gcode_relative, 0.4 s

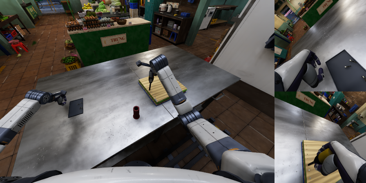R 643 -100 164, 3 5 -100, 98 -17 2, 27, tips 16 24 124, 24 65 125, 6 67 125, -10 43 56, -22 42 51. L 531 545 26, 0 0 -100, -93 -37 0, 3, tips 18 -34 106, 18 -60 108, 6 -44 74, -10 -41 66, -22 -39 60. Base. Head 0 48. Camera 127 0 598, 67 0 -74, 0 -100 0

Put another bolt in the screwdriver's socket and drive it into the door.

T1 G91 G1 X0.8 Y0.3 Z-0.4 A0.0 B0.0 C0.0 S11.7
T2 G91 G1 X0.0 Y0.0 Z0.0 A0.0 B0.0 C0.0 S3.1
